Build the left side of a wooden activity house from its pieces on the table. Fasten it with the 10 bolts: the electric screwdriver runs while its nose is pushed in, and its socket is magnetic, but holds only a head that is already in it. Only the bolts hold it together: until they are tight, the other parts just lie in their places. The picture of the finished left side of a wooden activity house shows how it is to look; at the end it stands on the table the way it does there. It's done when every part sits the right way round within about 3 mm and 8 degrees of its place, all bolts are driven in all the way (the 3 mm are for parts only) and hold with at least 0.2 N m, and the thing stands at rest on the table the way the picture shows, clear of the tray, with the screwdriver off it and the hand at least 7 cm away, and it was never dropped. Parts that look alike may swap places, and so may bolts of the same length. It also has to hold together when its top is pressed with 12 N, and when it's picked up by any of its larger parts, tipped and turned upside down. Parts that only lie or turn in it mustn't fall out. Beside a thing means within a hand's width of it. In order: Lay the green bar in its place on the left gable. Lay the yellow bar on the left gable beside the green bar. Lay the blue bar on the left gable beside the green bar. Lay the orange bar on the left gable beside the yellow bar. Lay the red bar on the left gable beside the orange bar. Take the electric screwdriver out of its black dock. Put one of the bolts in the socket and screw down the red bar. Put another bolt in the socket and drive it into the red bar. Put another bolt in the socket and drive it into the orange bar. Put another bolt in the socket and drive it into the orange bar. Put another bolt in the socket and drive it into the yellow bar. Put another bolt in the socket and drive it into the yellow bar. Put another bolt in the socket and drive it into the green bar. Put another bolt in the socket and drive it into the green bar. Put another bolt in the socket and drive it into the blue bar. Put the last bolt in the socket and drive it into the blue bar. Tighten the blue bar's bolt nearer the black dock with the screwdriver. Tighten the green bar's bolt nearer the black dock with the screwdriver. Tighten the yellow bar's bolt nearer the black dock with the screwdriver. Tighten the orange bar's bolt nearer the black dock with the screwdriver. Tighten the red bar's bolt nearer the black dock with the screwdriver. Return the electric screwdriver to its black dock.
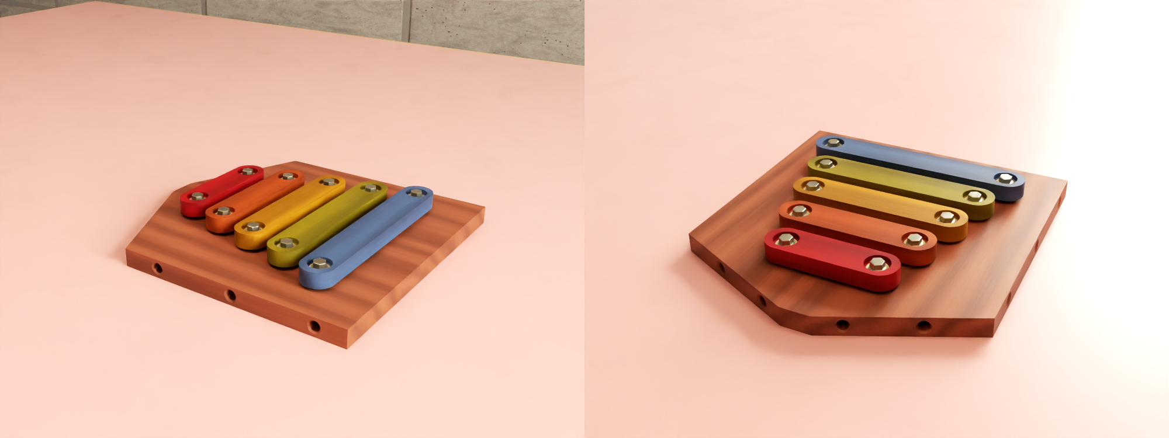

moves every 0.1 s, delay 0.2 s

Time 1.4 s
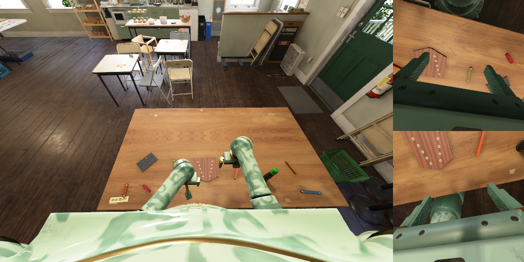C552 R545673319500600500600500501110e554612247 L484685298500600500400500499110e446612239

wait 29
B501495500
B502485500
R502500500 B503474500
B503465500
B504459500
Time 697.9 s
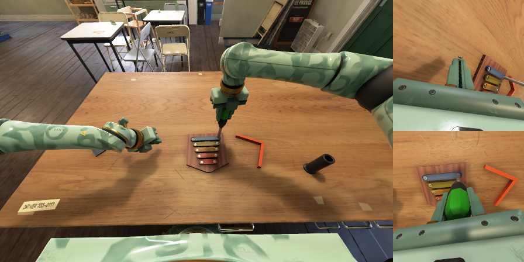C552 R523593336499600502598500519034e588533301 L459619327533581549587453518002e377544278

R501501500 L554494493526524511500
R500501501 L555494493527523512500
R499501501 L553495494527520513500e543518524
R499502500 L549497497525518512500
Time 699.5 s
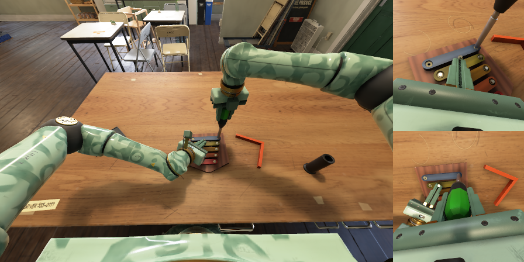C552 R523593336499600502598500518034e588533301 L506625329550549571582499443002e414565297

hold
hold
hold
hold
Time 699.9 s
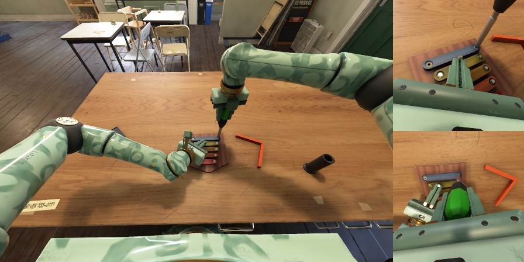C552 R523593336499600502598500518034e588534301 L506625329549549572582500443002e414565296

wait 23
R500500499
R500498499
R500495500
R500490500
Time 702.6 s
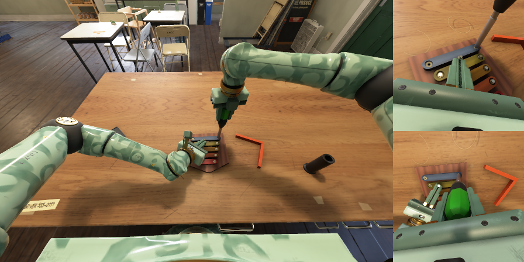C552 R523593336499600502598500518034e588533301 L506625329549549572582500443002e414565296

R499482499
R496478499499500500500 L499502500
R488477500498500501500 L499500499
R479477502495500503500 L497495497
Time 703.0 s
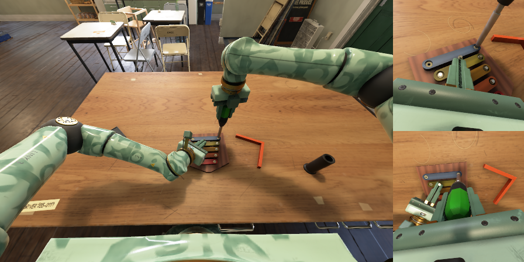C552 R523590336499600501598500518034e588531301 L506625329550549572582500443002e414565296

R467479503493500505500 L493488494
R459481502491500506500 L487483491
R454483501490500507500 L479483489
R452483501490500508500 L469486489e470486493
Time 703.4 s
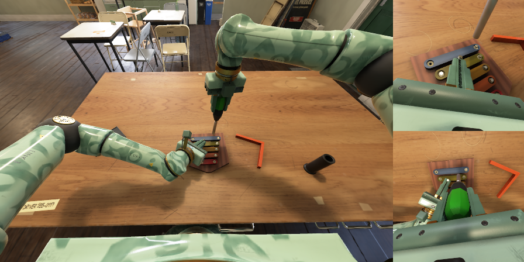C552 R515581336495600494598506518034e580526303 L504623328549550571582500443002e412564296

R451484502490500507500 L460490491
R455486502490500506500 L456494493
R462489501492500506500 L456495495
R474494499495500505500 L462497496
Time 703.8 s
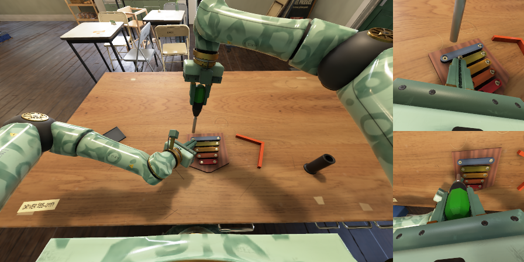C552 R496574337486597479597518516034e562525306 L493617324549550571582500443002e401558293

R486500498 L474498498
R494503498499500501500 L485499499
R498503499 L493499499
R500501499
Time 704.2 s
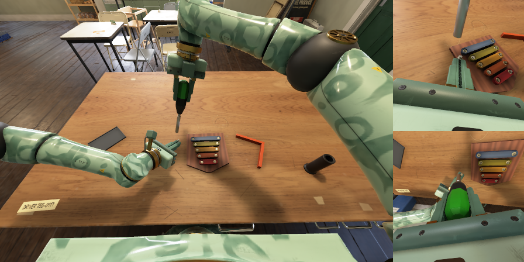C552 R484572337480594471596525515034e550526306 L477615322549550571582500443002e387553285

hold
R501499499
hold
hold
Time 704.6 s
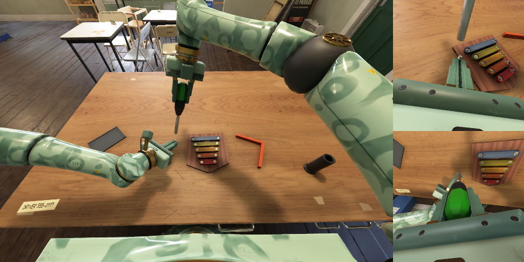C552 R483573337479593470596526515034e550527306 L475615322549550571582500443002e385553284

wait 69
R500500498
R500502497
R499505495
R499507493
